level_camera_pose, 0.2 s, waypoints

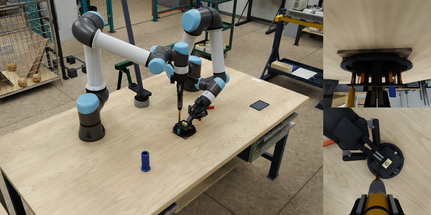R 101 851 1517, 0 100 0, -12 0 -99, 30. L 165 997 1512, -63 53 -57, 67 0 -74, 1. Camera 1067, 0 52 85, 100 0 0
R525713629500600500488500401030 L541749628437553443567500426001

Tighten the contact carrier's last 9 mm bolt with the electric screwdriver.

R525714629500600500488500401000 L541750628437553443567500426003
